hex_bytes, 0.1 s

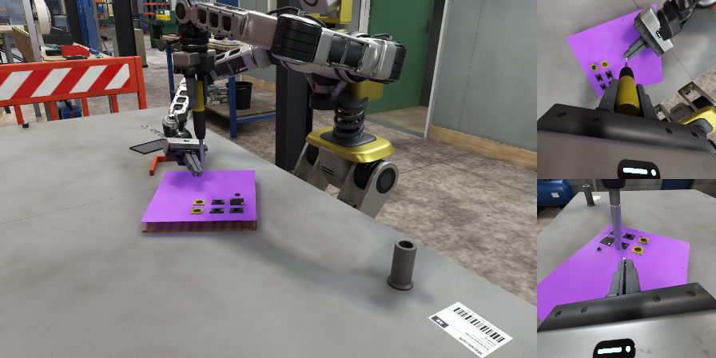R -191 409 1017, 44 36 -82, -82 -21 -53, 2. L -174 219 1006, 0 100 0, 45 0 89, 30. Base. Camera 485, 0 39 92, 100 0 0

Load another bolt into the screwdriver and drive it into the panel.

800800800800800800FF58247F881B800800800D05800800800
